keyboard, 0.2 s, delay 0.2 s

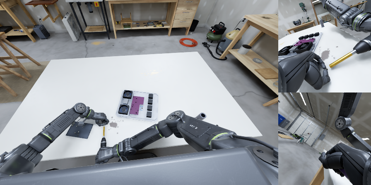R -229 677 14, -61 75 -26, -76 -64 -7, 0, tips 30 55 85, 17 32 57, 5 30 59, -7 24 58, -18 23 57. L -242 697 222, 14 92 -37, -94 1 -34, 0, tips 15 -32 89, 16 -47 91, 6 -37 55, -9 -35 49, -18 -34 45. Base. Head -6 54. Camera 1453, 0 81 59, 100 0 0

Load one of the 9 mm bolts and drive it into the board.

-
